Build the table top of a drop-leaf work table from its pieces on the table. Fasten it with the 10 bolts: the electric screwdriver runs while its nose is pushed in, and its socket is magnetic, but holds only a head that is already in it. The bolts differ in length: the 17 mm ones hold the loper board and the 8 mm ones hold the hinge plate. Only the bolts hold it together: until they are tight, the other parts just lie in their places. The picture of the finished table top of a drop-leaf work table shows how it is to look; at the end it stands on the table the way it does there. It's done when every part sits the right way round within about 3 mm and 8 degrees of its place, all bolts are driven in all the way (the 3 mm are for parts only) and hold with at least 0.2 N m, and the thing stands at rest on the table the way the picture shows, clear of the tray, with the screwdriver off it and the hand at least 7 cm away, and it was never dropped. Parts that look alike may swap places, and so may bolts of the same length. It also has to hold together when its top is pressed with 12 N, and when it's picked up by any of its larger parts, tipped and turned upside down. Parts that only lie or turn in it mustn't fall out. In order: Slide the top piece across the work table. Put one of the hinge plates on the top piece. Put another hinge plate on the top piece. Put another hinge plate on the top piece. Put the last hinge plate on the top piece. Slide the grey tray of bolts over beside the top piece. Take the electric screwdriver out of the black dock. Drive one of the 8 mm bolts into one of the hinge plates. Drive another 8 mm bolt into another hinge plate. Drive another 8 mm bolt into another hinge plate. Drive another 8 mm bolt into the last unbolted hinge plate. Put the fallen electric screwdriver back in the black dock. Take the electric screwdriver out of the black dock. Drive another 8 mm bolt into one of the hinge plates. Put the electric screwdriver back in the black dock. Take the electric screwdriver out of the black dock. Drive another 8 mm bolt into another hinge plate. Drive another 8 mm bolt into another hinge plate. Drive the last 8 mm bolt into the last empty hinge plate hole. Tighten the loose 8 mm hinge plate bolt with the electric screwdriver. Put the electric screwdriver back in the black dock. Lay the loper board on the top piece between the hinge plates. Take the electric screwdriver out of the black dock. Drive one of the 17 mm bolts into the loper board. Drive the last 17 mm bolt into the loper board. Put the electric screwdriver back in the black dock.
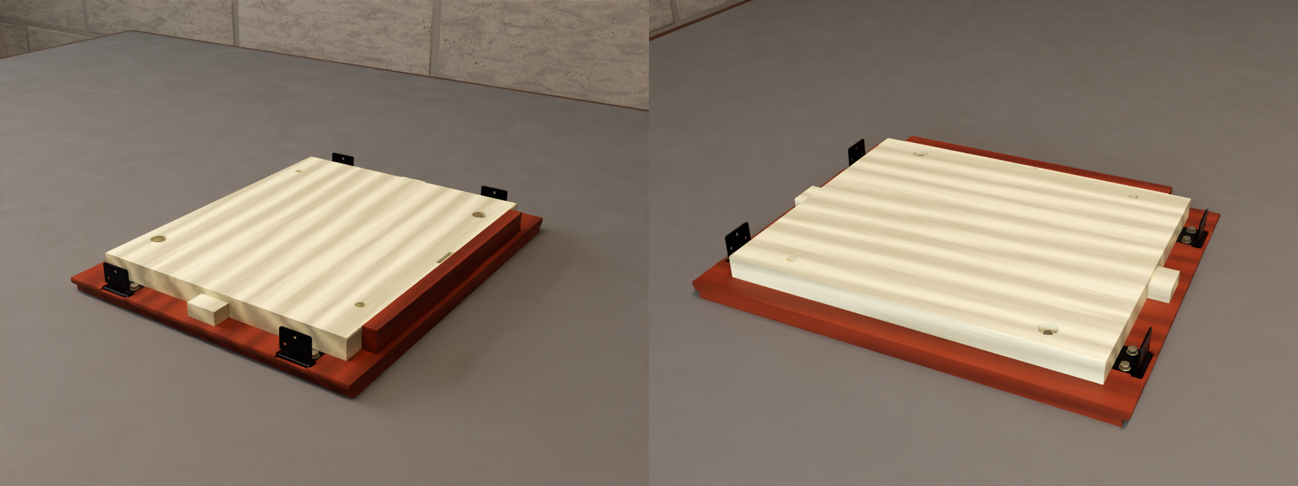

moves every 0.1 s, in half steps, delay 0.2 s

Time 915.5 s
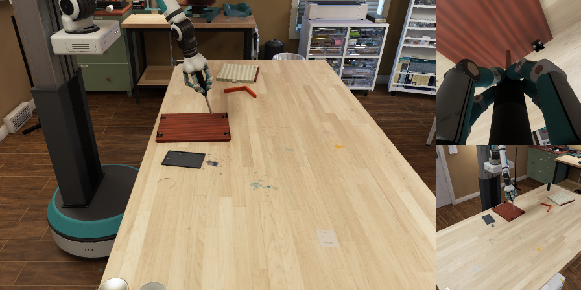C531 R484643597528596506595471512026t500481645i516489645m518512646r492521645l479499645e408504620

R513502494480460489500
R512500495484470490500
R509498498488478492500
R505498496490484495500
hold
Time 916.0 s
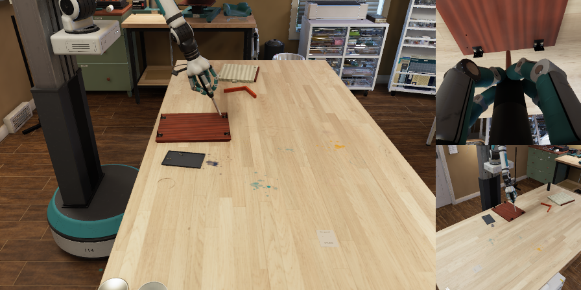C531 R490645595538592502577467554026t500481645i516489645m518512646r492521645l479499645e410506619

hold
hold
R497496500500498500500
hold
hold
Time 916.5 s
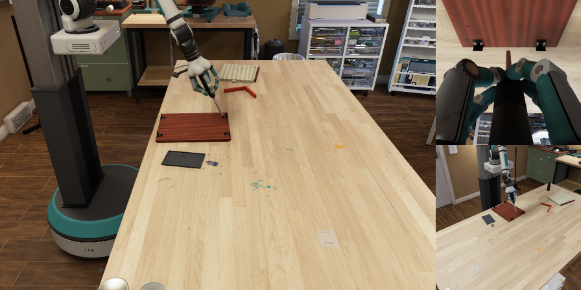C531 R491645594540592501573468561026t500481645i516489645m518512646r492521645l479499645e410506619

hold
hold
hold
hold
Rm471476473
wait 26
Rl537505473
hold
hold
hold
hold
hold
hold
hold
hold
hold
hold
hold
hold
hold
hold
hold
hold
R497494508
R494486524
R490474543
R486462563
R482456580
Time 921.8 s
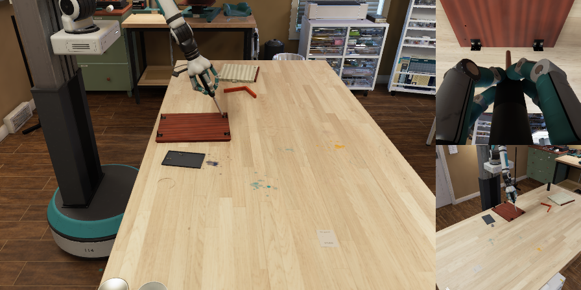C531 R490644596540592501572468561026t500481645i516489645m518512646r492521645l479499645e409505620

R481456588498496501500
R481460591497490503500
R482466592494486502500
R485470595493482504500
R486476597491476505500i469518474
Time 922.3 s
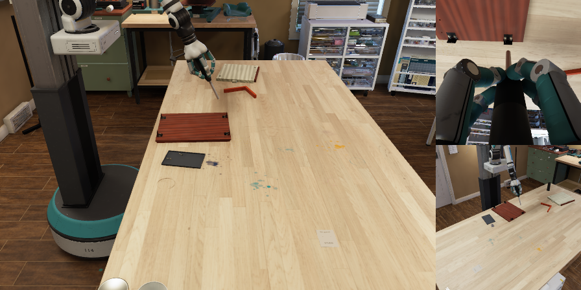C531 R486634618539592501570469564026t500481645i516489645m518512645r492521645l479499645e401495633

R486480597491472505500
R488484598490468506500
R489486597488466508500r518467473
R488488598488466508500
R488490598488464508500
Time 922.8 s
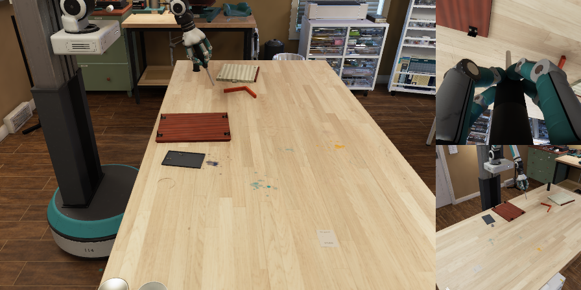C531 R483628644535594501554479581026t500481645i516489645m518512645r492521645l479499645e396491645

R488492598488464508500m470477474
R486492597491464508500
R488490596491464508500t500523485
R488490596491464508500
R489490597492464507500
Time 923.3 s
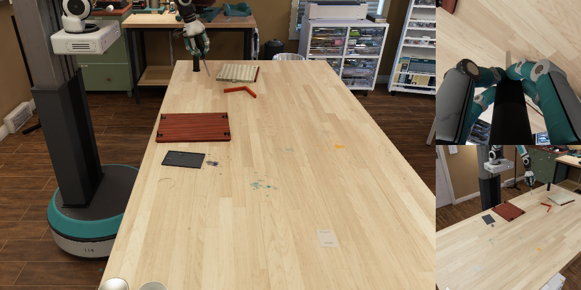C531 R480627672528596500525493596026t500481645i516489645m518512646r492521645l479499645e395491655

R489488597492462507500l537505472
R489488597494462508500
R489488597494464508500
R488490596494464508500
R488490596494462508500
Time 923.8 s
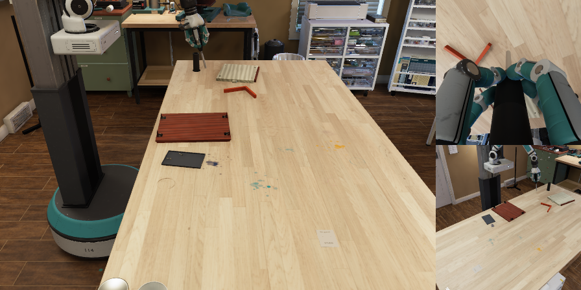C531 R477625699521598500491502600026t500481645i516489645m518512646r492521645l479499645e396494666

R486490597494462508500
R488490598495464507500
R489492597495464507500
R491492596497464508500
R490492599498462507500
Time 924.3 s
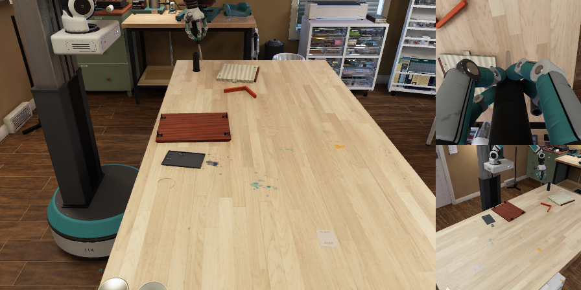C531 R474623723514599499460507591026t500481645i516489645m518512646r492521645l479499645e399500678

R490492599498462507500
R489492597498464507500
R489492597499464508500
R488490598499462508500
R488490593498464507500
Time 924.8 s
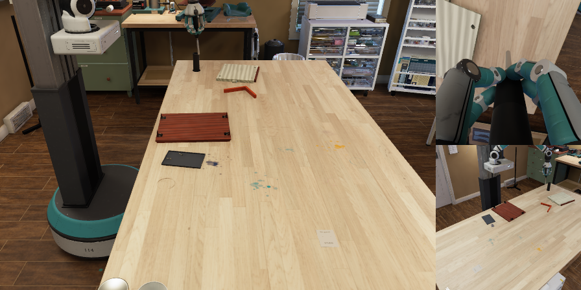C531 R472622753507600499428506569026t500481645i516489645m518512646r492521645l479499645e402511692

R490492580500468506500
R491494566501474504500
R494494551501480504500
R495494534503486503500
R496494514
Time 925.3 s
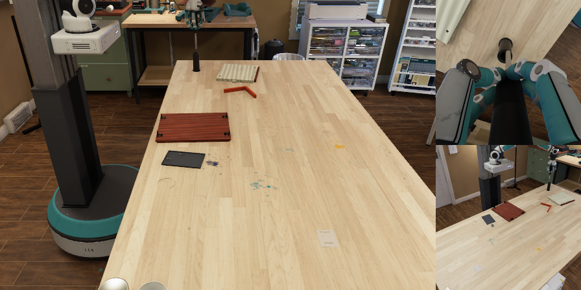C531 R469621777500600498410501544026t500481645i516489645m518512645r492521645l479499645e405527704

Rt499523485
Rt499523485
Rt499523485
Rt499523485
Rt499523485
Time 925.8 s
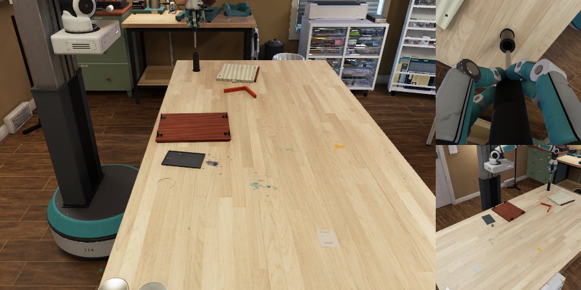C531 R469621782499600499407500538026t500481645i516489645m518512645r492521645l479499645e405532707

Rt499523485
R497496497t499523485
Rt499523485
Rt499523485
Rt499523485
Rt499523485
Rt499523485
Rt499523485r517467472
Rt499523485
Rt499523485
Rt499523485
Rt499523485
Rt499523485
Rt499523485
R499508498t499523485
R500524497t499523485
R499542496499500498500t499523485
R499554496t499523485
R497558497t499523485
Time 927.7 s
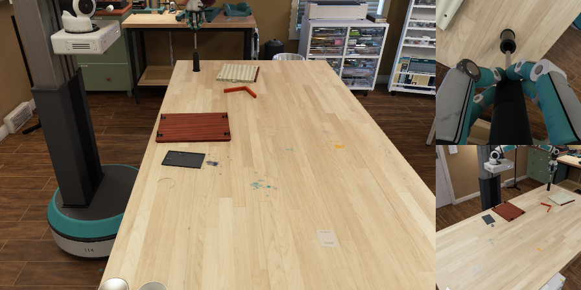C531 R469624782499600499407500538026t500481645i516489645m518512645r492521645l479499645e406533707

R497556497t499523485
R496554495t499523485
R497552497t499523485
R499550498t499523485
R497550497t499523485
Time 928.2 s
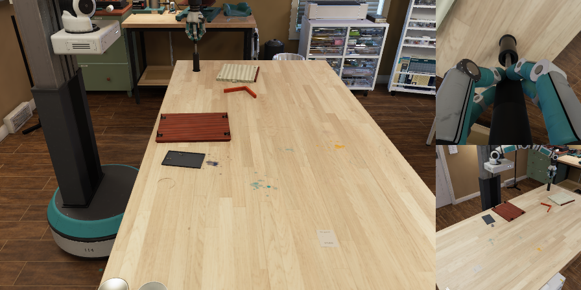C531 R469638782500600498408500538026t500481645i516489645m518512645r492521645l479499645e407540709

R497542497t499523485m470477474
R499528498t499523485r518466472
R499512498t499523485
R497500497t499523485l537505471
hold
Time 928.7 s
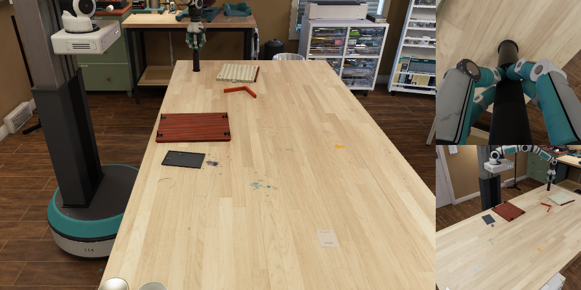C531 R469653782500600498407500538026t500481645i516489645m518512645r492521645l479499645e409548711

hold
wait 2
R497498497
R497502497
R497504497t499523486
R499502498t499523486
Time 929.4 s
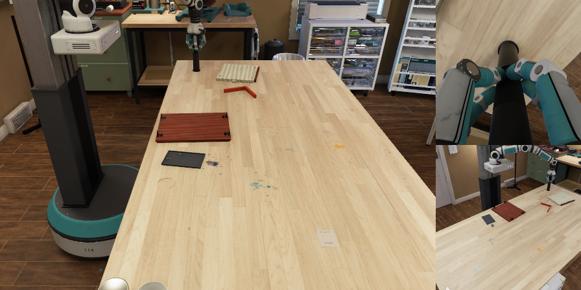C531 R469654782500600498408500538026t500481645i516489645m518512645r492521645l479499645e409549711

R499502498t499523485
R497504497t499523485
R499504498t499523485m469478474r517466472
R499508498t499523485
R499496498t499523485
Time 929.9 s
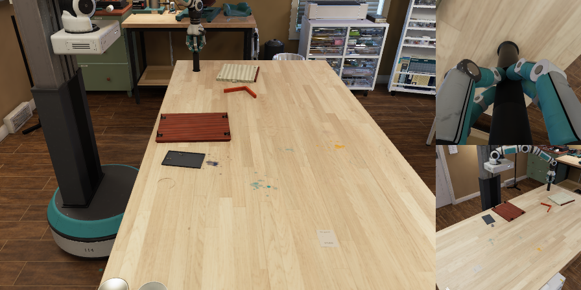C531 R469656782500600499407500538026t500482645i516489645m518512645r492521645l479499645e409550711

Rt499523485
Rt499523485i470517475
Rt499523485
Rt499523485
Rt499523485
Rt499523485
R499498498t499516490i477511484m477482482r514475482l528504482
Rt500505497i493504496m493495496r504492496l509501496
Rt500499500i500501500m500501500r499500500l500499500
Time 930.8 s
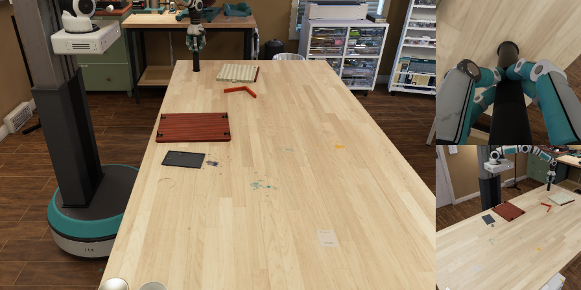C531 R469655782499600498407500538026t500482645i515489645m518512646r492521645l479499645e409550711

Ri501500500
Rm499500500r499500500l500500499
Rt500500499i500500499m499500499l500500499
Rt500497499i502500499m501502499r498501499l497499499
Rt500491500i509500500m501508500r494504500l493495500
Rt500488501i515500501m504513500r489507500l490492501
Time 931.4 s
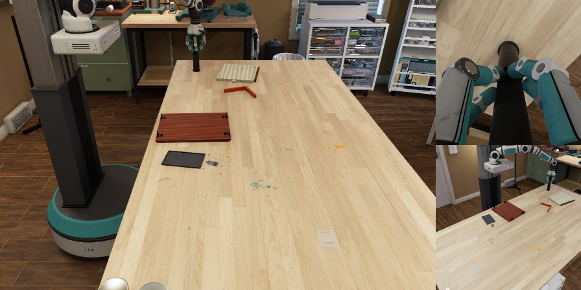C531 R469655782500600498407500538031t500479645i518488645m520514646r491524646l477499645e409550711

Rt500487501i515500501m502515500r489508500l490492501
Rt500488501i513499501m503513501r490508501l490493501
Rr494504501
hold
Ri502500500r499500500
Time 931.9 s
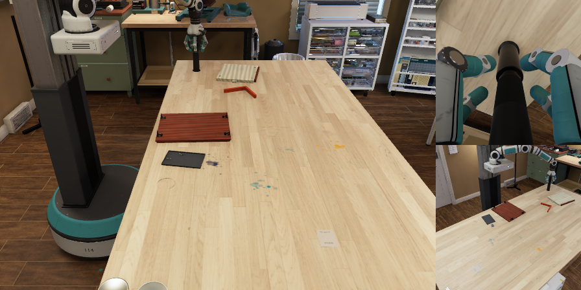C531 R469655782500600499408500538062t500462646i536488646m523531646r477533646l464489646e409550711

hold
Ri501500500
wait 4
R497496497t500499500i501500500m500501500l499499500
R497484497
R497466497t500498500i502500500m501502500r499501500l498499500
R497442497t500498500i502499500r498502500l497500500
R497424497r499502500l498500500
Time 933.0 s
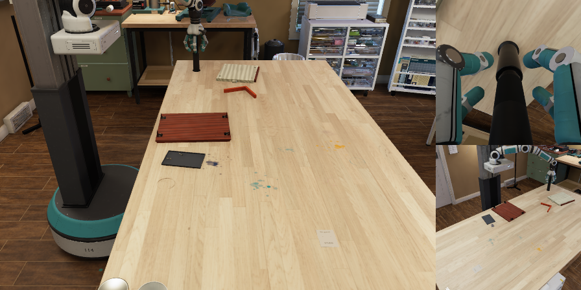C531 R469654782500600498408500538067t500459646i539487647m524533647r476533647l461487647e409549711

R499414498t500497500i503499500m502503500r498503500l497499500
R497414497t500498500i502500500m501502500r499501500l499499500
R499420498t500496500i503499500m502503500r498503500l497499500
R499432498t500499500m501501500r499501500l498500500
R496450498t500498500i503499500m502502500r498502500l497499500
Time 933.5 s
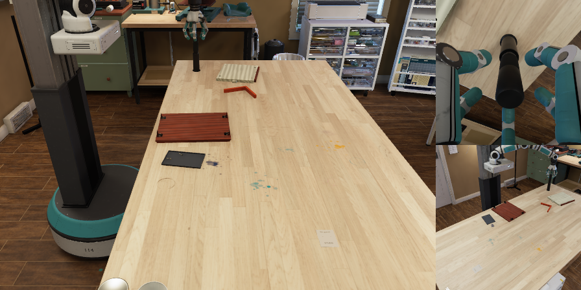C531 R469635782500600499408500538074t500455646i542486647m526536647r474536647l458486647e407538709

R496466498
R497482497
Rt500499500
R497498497
hold
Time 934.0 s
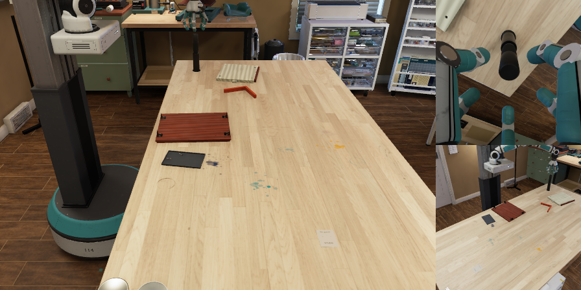C531 R469623782500600499408500538079t500453646i546485647m528538647r472538647l455485647e406533707

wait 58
Rt500508502i497501497m499498497r502498497l503501497
Rt500519505i486504485m492488484r509489484l514505484
Rt500536503i483505475m490486475r510486475l517505475
Rt500538498i487504470m491489470r508489470l513504471
Rt500528495r503495480
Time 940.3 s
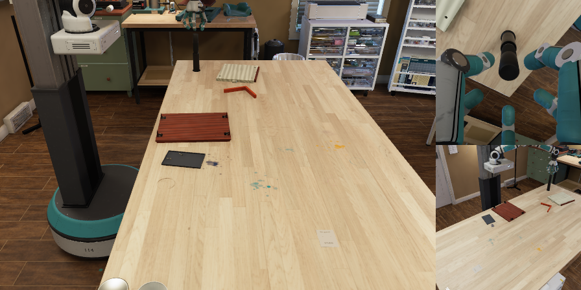C531 R469623782500600498408500538066t500460649i540487642m525534642r476534642l461487642e406533707

Rt500513496i499501490m499499490
Rt500506498i500500496m500500496r500500496l500500496
Rt500501500i499500496m500499496r501500496l500500496
Rt500501499l500500496
hold
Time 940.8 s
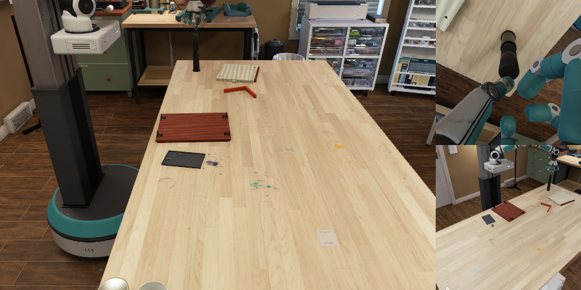C531 R469623782500600498408500538021t500499647i526491611m516522611r484522611l474491612e406533707

Rm500500499r500500499 B500505500
B501516500
B501528500
B501537500
B501544500
B502549500
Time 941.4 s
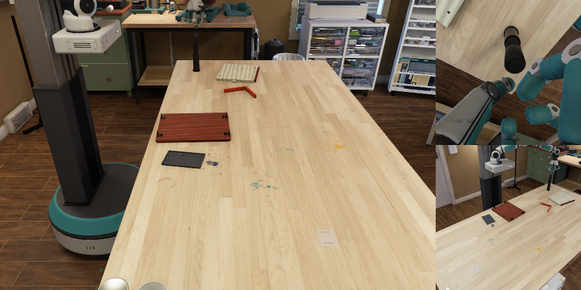C531 R470623788500600499408500538020t500500646i526491609m516522608r484522608l474491609e406534714

B502550500
B502548500
B501543500
B501535500
B501525501
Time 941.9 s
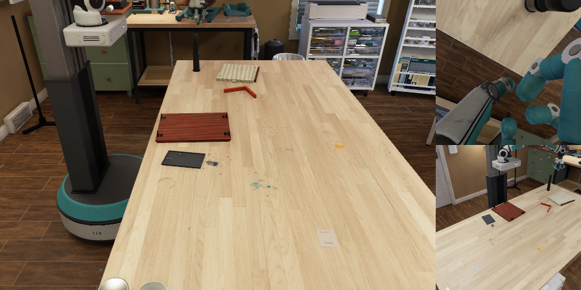C531 R471624812500600498407500538020t500500646i526491609m516522608r484522608l474491609e408533739

B501514501
hold
hold
hold
hold
